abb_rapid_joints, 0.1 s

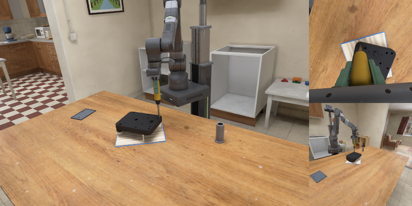R joints -47 28 89 0 63 -95, 419 293 242, 0 0 -100, 62 78 0, 33. Torso joints 449. Base. Camera 958 1207 630, -45 -80 -40, -85 52 -8
MoveAbsJ [-47.3,28.1,88.6,-0.3,63.1,-94.5], vmax, fine, tool0;
g_MoveTo 33.5;
Set_torso [448.9];
Set_base [0.0,0.0,0.0];

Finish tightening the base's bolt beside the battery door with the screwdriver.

MoveAbsJ [-47.7,28.0,89.1,-0.8,62.7,-93.8], vmax, fine, tool0;
g_MoveTo 23.5;
